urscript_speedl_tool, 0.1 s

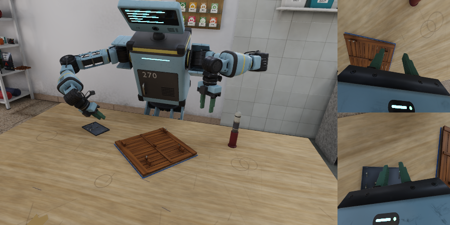R -375 570 1158, 52 74 42, 83 -32 -47, 28. L 201 402 965, 0 100 -1, 58 0 -82, 50. Base. Camera 646, 2 41 91, 100 -4 0

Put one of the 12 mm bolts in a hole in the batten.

speedl(in_tool([-0.030, -0.133, -0.069, 0.18, 0.31, 0.61]), a=5) # right
rq_move(190) # right
speedl(in_tool([0.000, 0.000, 0.000, 0.00, 0.00, 0.00]), a=5) # left
rq_move(139) # left
set_base([0.000, 0.000, 0.00])
